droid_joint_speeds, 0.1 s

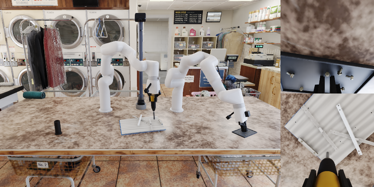R joints 77 9 -21 112 3 60 89, 339 90 199, 0 0 -100, -57 -82 0, 35. L joints -13 35 -27 116 45 16 148, 497 723 32, 25 23 -94, -67 74 1, 8. Camera 1715 -6 627, -96 0 -27, 0 100 0

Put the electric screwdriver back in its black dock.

[0.00, 0.00, 0.00, 0.00, 0.00, 0.00, 0.00, 1.00, 0.00, 0.00, 0.00, 0.00, 0.00, 0.00, 0.00, 0.90]
